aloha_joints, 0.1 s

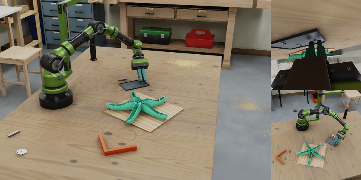R joints -60 62 -6 63 -63 97 -78, 378 327 26, 33 -63 -71, 89 46 0, 10. Camera 788 -1380 809, -23 87 -44, 97 25 -1
[-1.043, 1.089, -0.108, 1.099, -1.104, 1.700, -1.366, 0.11]

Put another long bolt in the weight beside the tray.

[-1.042, 1.097, -0.107, 1.097, -1.103, 1.694, -1.358, 0.11]
